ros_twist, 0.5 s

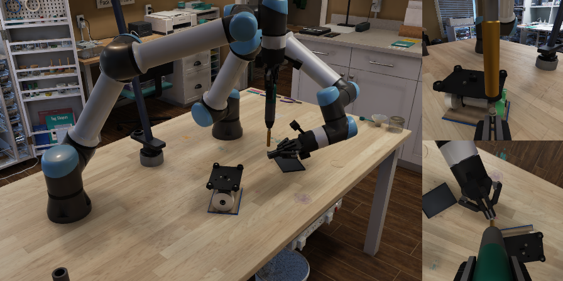R 500 145 396, 0 0 -100, 42 -91 0, 35. L 515 162 158, -63 -70 -33, -74 67 -1, 3. Camera 1244 -912 855, -62 64 -45, 72 69 -2

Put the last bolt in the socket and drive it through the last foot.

right_twist: {linear: {x: 0.000, y: 0.000, z: -0.034}, angular: {x: 0.00, y: 0.00, z: 0.00}}
right_gripper: {position: 0.025}
left_twist: {linear: {x: 0.000, y: 0.000, z: 0.002}, angular: {x: 0.00, y: 0.00, z: 0.00}}
left_gripper: {position: 0.000}
